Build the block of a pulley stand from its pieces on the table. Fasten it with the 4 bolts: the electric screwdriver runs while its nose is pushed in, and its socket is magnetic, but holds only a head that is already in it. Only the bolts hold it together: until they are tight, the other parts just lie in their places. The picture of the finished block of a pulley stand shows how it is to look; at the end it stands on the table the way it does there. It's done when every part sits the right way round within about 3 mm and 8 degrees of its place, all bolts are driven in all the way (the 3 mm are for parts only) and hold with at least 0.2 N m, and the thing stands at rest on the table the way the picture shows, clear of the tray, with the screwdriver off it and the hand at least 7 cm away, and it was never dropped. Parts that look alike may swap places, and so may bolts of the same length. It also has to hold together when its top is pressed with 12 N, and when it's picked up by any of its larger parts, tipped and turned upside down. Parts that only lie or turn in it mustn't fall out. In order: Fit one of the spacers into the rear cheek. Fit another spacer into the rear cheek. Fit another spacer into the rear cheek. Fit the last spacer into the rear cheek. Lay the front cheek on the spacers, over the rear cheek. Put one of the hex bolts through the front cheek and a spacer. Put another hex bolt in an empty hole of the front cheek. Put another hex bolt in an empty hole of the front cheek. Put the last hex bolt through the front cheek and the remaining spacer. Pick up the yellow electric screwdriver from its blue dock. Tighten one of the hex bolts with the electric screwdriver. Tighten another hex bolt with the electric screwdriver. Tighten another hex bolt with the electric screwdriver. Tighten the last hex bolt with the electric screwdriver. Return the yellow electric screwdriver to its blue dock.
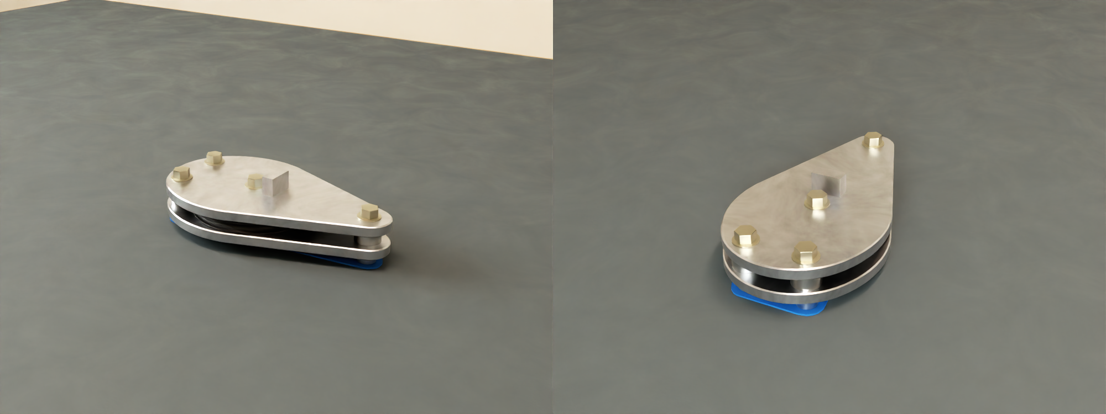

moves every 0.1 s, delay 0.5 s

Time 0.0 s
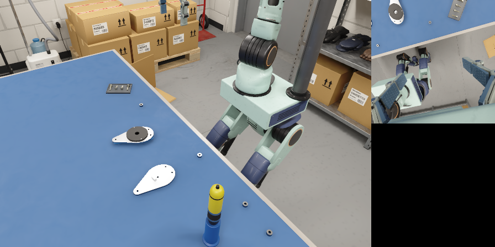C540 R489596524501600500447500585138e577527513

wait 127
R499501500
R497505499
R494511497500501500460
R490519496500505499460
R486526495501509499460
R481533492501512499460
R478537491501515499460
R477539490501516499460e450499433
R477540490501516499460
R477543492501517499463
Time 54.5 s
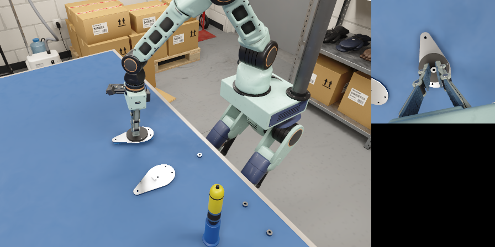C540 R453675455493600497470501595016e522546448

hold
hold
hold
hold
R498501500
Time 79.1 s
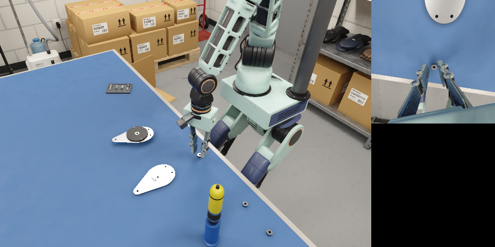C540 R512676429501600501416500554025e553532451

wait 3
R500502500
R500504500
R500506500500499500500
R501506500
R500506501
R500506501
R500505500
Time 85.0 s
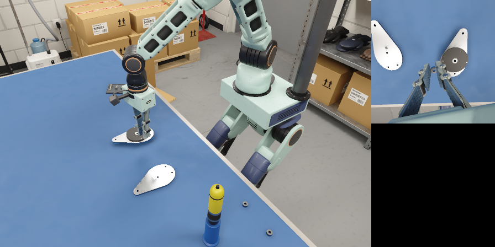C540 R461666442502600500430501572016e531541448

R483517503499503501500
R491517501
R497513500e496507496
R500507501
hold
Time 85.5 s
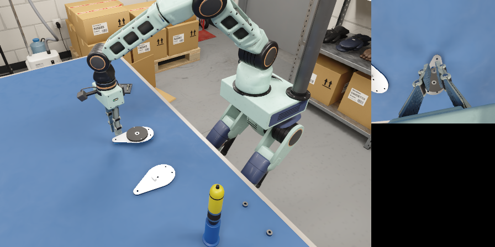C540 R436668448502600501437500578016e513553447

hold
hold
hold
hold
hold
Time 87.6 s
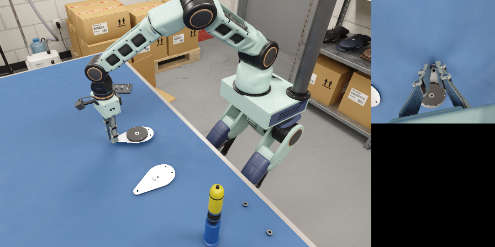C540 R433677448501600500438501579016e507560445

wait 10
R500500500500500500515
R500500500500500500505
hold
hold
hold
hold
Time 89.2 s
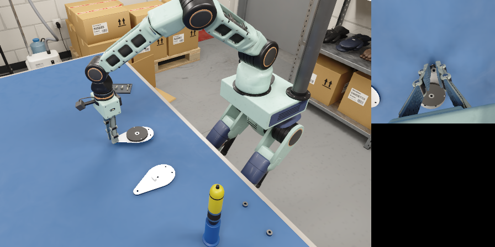C540 R433678448501600500439501579016e507560445

hold
hold
hold
hold
hold
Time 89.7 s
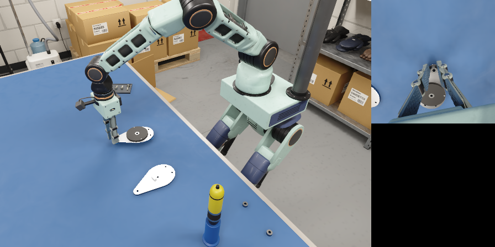C540 R433678448501600500439501579021e507560445

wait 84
R500495500
R501488499500500500504
R504480498500495500500
R508475495500487500500
R519478488500480500500
R532484480500475500500
R541492476501473500500
R544497475501472500500
R545500474500471499500
R544501474500471499500e525485501
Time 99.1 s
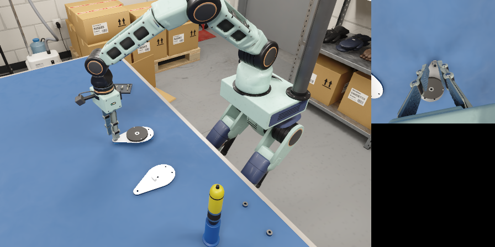C540 R435670447501600500432501573025e510555447

R545500474500471500500
R545500474500471500500
R545499475500471499500
R544500475500471499500
R543500474500472499500
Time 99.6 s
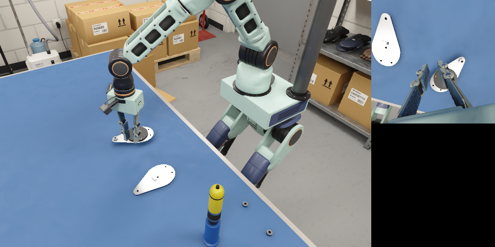C540 R455666434500600500405500531025e525544448

R543500474500471499500
R543501475500471500500e517495499
R544501475500472500500
R544501474500472499500
R543501475500472499500
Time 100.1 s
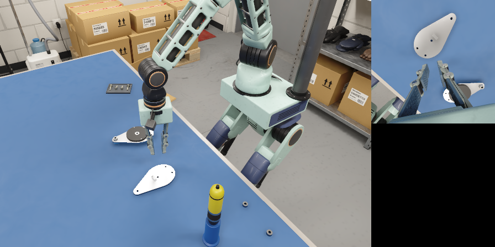C540 R479666420500600500403500476025e537537450

R544500475500471499500
R546499475500471500500
R545499475500471500500
R544500475500471499500
R543501475500472499500e512503491
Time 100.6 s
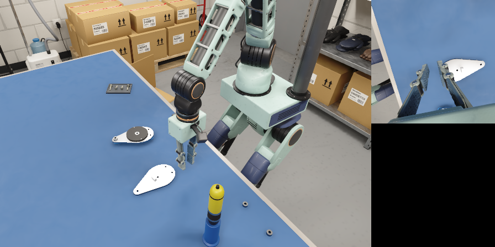C540 R502666405499600501429500429025e546534450

R543502476499472499500
R540505478499474499500
R534511481500477500500
R524517486500481500500
R513521492500485499500
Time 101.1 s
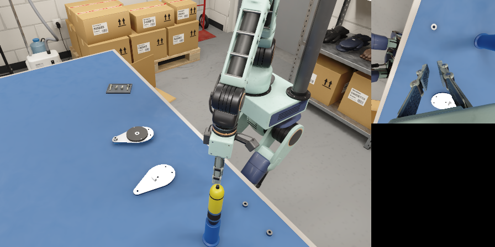C540 R526666390499600501477501403025e552534447

R505519497499490499500
R501515499
R500508501
hold
hold
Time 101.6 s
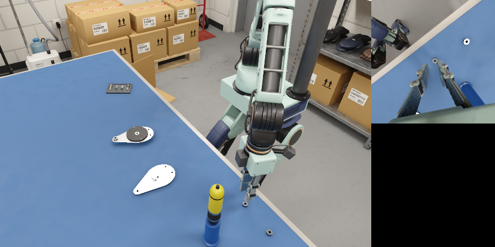C540 R545671379499600501522501403025e556538439

R500500500
hold
hold
hold
hold
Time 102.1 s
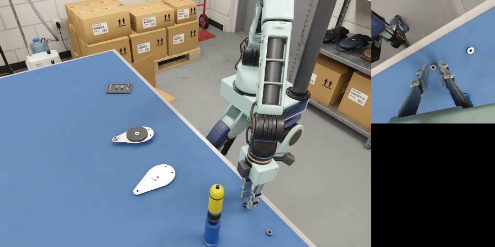C540 R547677378499600500531500405025e554541436

hold
R500501500
R500503500
R500504500
R500504501
R500504501
R500504501
R500504500
R500503500
R501503500
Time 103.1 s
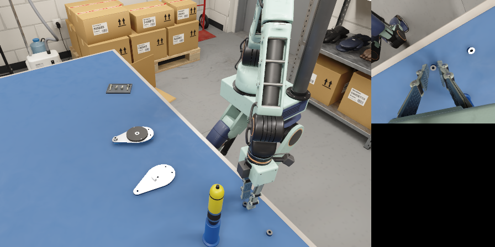C540 R547678378499600500531500405025e554542435

R501503501
hold
R499502500
R499503500
R500503500
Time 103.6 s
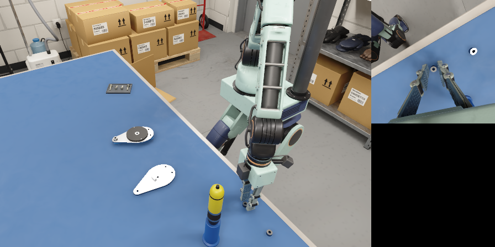C540 R547680378499600500531500405025e554542434

R500500500
hold
hold
hold
hold
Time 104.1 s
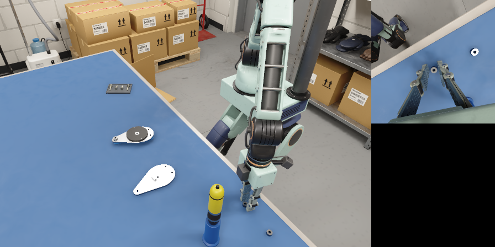C540 R547681379499600500531500405025e554543433

hold
hold
R500501500
R500501500500500500487
hold
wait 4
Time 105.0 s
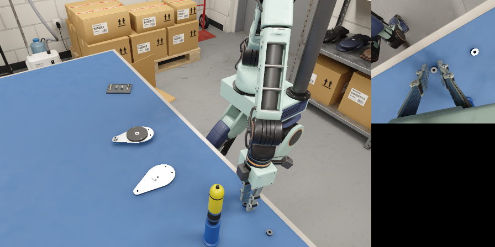C540 R547681379499600500531500405025e554543433

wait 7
R500499500
R500494500
R500487500
R498478502500501500500
R494472506500502500500
R485471514500503500500
R476476521501504500500
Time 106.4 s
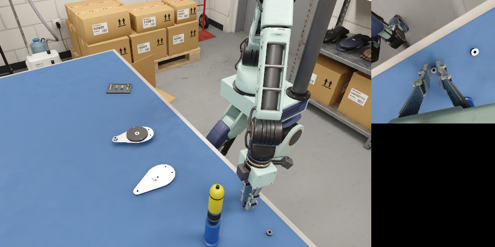C540 R547681379499600500531500405016e554543433

R468486528501504500500
R464495532501504500500
R462500535500504500500
R461501534500504500500
R462501535501505500500
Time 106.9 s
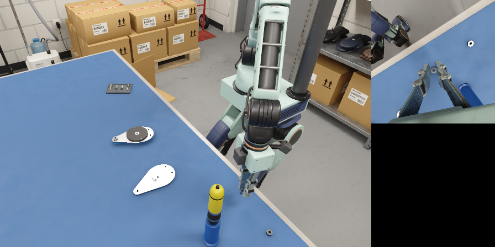C540 R542668383499600500527500404016e554536443

R463500535501505500500e494496513
R464499535501504501500
R463499535501504501500
R462500535500504501500
R462500535500504500500
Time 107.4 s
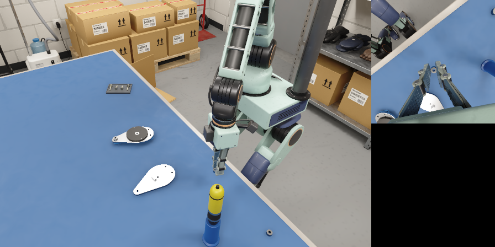C540 R523666401500600500520500402016e548531454

R463500535501505500500
R462500535501505500500
R461501535500504501500
R461501534500504501500
R463500533501504501500
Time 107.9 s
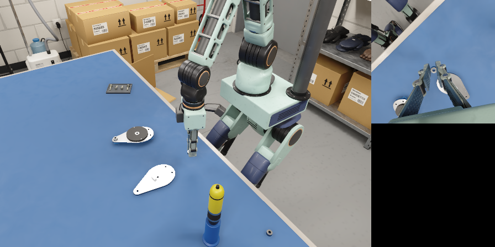C540 R503666421500600500512500401016e544530462

R466500531501504501500
R468503529500504501500
R473507525500504500500
R481513517
R488517510501502501500
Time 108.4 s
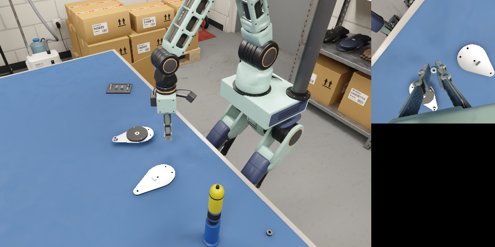C540 R483666440500600500503500400016e536531468

R494516504e486507500
R498512501
R500506500
hold
hold
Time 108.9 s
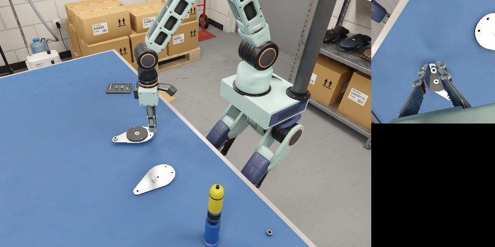C540 R469670453500600500497500400016e526534471

hold
hold
hold
hold
hold
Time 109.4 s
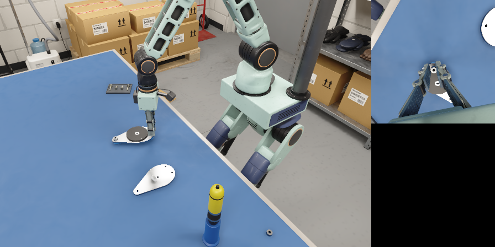C540 R468675454499600501496501400016e521536470

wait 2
R500501501
R501503501
R501505501e496502505
R501505501
R501504500
R501503499
R500503500
hold
R500502500
hold
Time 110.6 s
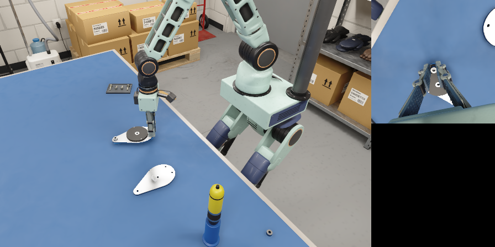C540 R469676455499600501496501400016e520537472

R500502500
R500502500
R500500500
hold
hold
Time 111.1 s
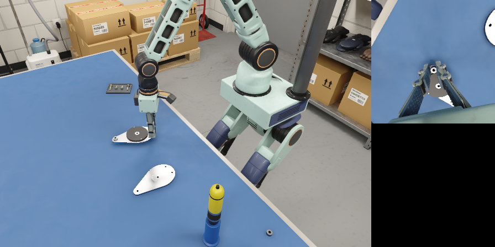C540 R469677455499600501496501400016e519538471

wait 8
R500500500500500500514
R500500500500500500505
hold
hold
hold
hold
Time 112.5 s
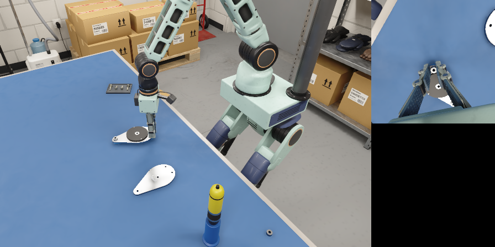C540 R469678455499600501496501400016e519538471

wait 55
R500496500
R500490500500500500504
R502482498500503500500
R506475494500508500500
R514477485500513500500
R524484475500518500500
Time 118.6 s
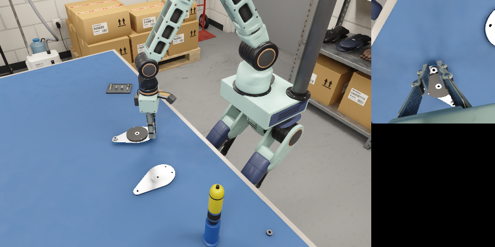C540 R469678455499600501496501400021e519538471

R531493467500520499500
R533497462500521499500
R534500461500522500500
R534500460500522500500
R535500461499522499500
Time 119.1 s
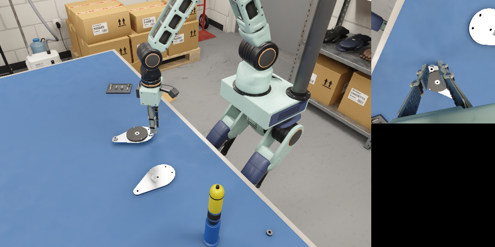C540 R473667450499600501482501402025e527533472

R535500460499522499500
R534500461500522500500
R534501462500522500500
R535501463499522499500e516503482
R535500463499522499500
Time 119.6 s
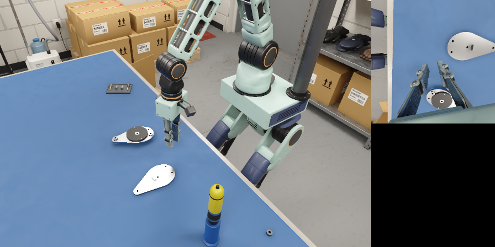C540 R491666429499600501445501417025e537531465

R536499462499522500500
R537499461500522500500
R537498460500522500500
R536499461499522499500
R536500462499522499500
